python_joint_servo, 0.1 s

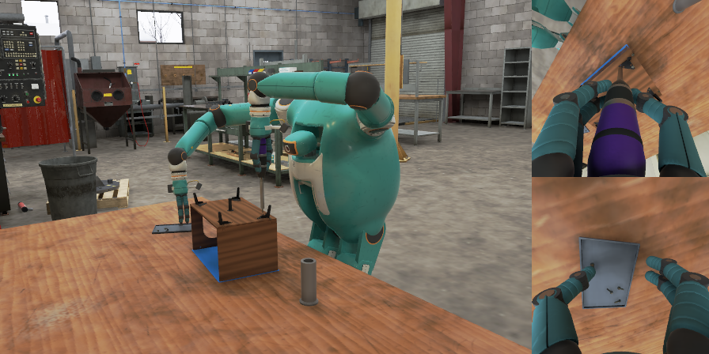R joints 67 73 -82 92 -85 57 136, 460 -337 806, 4 16 -99, 26 95 17, 70, tips 0 -44 144, 12 43 145, -12 43 145. L joints 100 65 -72 113 -74 90 110, 401 156 1067, 1 -3 -100, 77 64 -1, 21, tips 0 19 144, 12 -19 146, -12 -17 146. Torso joints 485. Base. Camera 1099 1338 1319, -51 -84 -20, -85 52 -3
right.servo_j([1.177, 1.278, -1.424, 1.606, -1.484, 0.995, 2.365])
right.gripper.move(0.070)
right.move_thumb(0.000, -0.044, 0.144)
right.move_index(0.012, 0.043, 0.145)
right.move_middle(-0.012, 0.043, 0.145)
left.servo_j([1.744, 1.141, -1.249, 1.972, -1.290, 1.574, 1.918])
left.gripper.move(0.021)
left.move_thumb(0.000, 0.019, 0.144)
left.move_index(0.012, -0.019, 0.146)
left.move_middle(-0.012, -0.017, 0.146)
torso.move(0.485)
base.move(0.000, 0.000, 0.000)

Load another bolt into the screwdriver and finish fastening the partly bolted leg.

right.move_thumb(0.000, -0.043, 0.144)
right.move_middle(-0.012, 0.043, 0.144)
left.servo_j([1.736, 1.149, -1.251, 1.981, -1.294, 1.569, 1.917])
left.gripper.move(0.006)
left.move_thumb(0.000, -0.010, 0.129)
left.move_index(0.012, 0.006, 0.135)
left.move_middle(-0.012, 0.004, 0.136)
